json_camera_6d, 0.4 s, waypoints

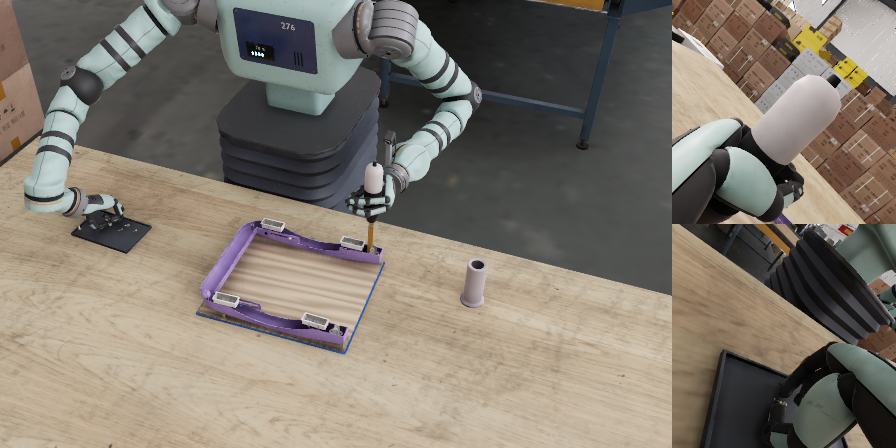R -506 3 1748, 7 68 73, 81 -47 36, 3, tips 14 28 91, 15 50 92, 5 36 62. L 30 -40 1526, -92 24 -31, -39 -62 68, 0, tips 13 -32 102, 17 -37 103, 3 -36 101. Base. Camera 1132, 1 -77 -64
{"right": {"position": [-0.506, 0.003, 1.748], "rotation": [-0.588, -0.560, 0.583, 0.805, -0.472, 0.358], "gripper": 0.003, "thumb": [0.014, 0.028, 0.091], "index": [0.015, 0.050, 0.092], "middle": [0.005, 0.036, 0.062]}, "left": {"position": [0.030, -0.040, 1.526], "rotation": [0.034, -0.748, -0.663, -0.392, -0.620, 0.679], "gripper": 0.000, "thumb": [0.013, -0.032, 0.102], "index": [0.017, -0.037, 0.103], "middle": [0.003, -0.036, 0.101]}, "base": [0.000, 0.000, 0.000]}

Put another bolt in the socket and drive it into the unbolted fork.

{"right": {"position": [-0.507, 0.005, 1.750], "rotation": [-0.589, -0.562, 0.582, 0.805, -0.475, 0.356], "gripper": 0.000, "thumb": [0.014, 0.033, 0.091], "index": [0.015, 0.042, 0.092], "middle": [0.005, 0.036, 0.062]}, "left": {"position": [0.029, -0.035, 1.530], "rotation": [0.036, -0.747, -0.663, -0.392, -0.621, 0.678], "gripper": 0.000, "thumb": [0.019, -0.049, 0.095], "index": [0.015, -0.016, 0.090], "middle": [0.004, -0.035, 0.101]}, "base": [0.000, 0.000, 0.000]}
